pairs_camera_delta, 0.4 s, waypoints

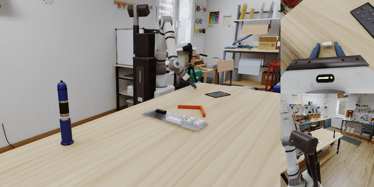R 408 -58 1651, 70 67 23, 8 25 -96, 47. Base. Camera 1147, 0 -97 -25

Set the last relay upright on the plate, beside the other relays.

position x=+0 y=+5 z=+1 rotation rx=-0.1 ry=-0.1 rz=+0.0 | base forward=+0 left=+0 turn_left=+0.0
